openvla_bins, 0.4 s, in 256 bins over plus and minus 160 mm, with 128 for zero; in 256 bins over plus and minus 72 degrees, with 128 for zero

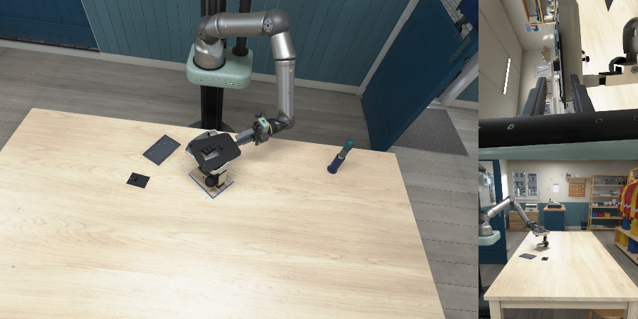R -3 -74 1051, -87 38 -32, -7 55 83, 30. Base. Camera 1788, 9 -57 -82

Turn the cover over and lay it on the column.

135 124 129 129 130 127 70 128 128 128
